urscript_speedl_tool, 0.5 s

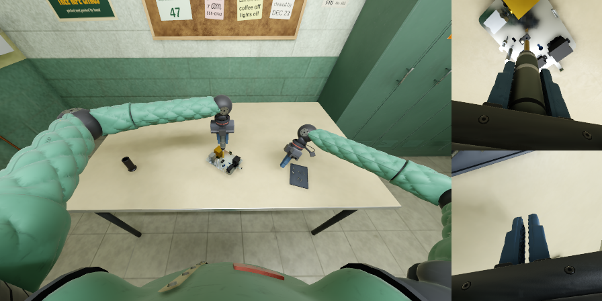R 316 675 503, -42 85 -31, -17 -41 -90, 6. L -17 552 567, 0 100 0, 100 0 1, 30. Base. Head -1 47. Camera 733, 0 74 67, 100 0 0

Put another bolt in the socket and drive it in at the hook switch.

speedl(in_tool([0.110, 0.050, -0.002, 0.28, 0.48, -1.23]), a=5) # right
rq_move(236) # right
speedl(in_tool([0.000, 0.000, 0.000, 0.00, 0.00, 0.00]), a=5) # left
rq_move(254) # left
set_base([0.000, 0.000, 0.000])
set_head([0.00, 0.00])
